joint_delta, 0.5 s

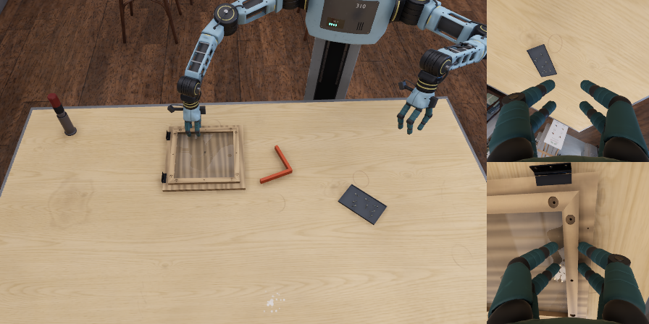R joints 79 57 -102 49 -79 65 -22, 535 -520 790, 8 1 -100, -97 -22 -8, 27, tips 19 -21 131, 19 22 131, -19 23 132, -19 -21 131. L joints 95 56 -82 101 82 -88 -1, 544 253 1019, 31 -1 -95, -67 71 -22, 36, tips 19 26 131, 19 -26 131, -19 -26 131, -19 27 131. Torso joints 663. Base. Camera 1500 -116 1995, -57 -12 -81, -21 98 1

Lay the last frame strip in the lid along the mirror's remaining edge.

R503516498525494496510498t500501500i500499500m500497499r500501500 L500500500500500500500501t500500500i500500500r500501500 B500500500
